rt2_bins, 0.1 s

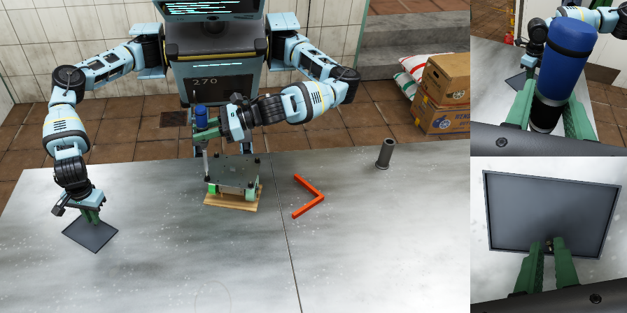R 624 -416 35, 0 -1 -100, -28 -96 0, 14. L 569 -68 301, 3 -97 -25, -100 -3 0, 31. Base. Camera 1383 -7 948, -74 3 -67, 7 100 -3

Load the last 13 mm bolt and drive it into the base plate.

0 128 128 124 128 128 128 223 128 128 127 128 128 128 254 128 128 128
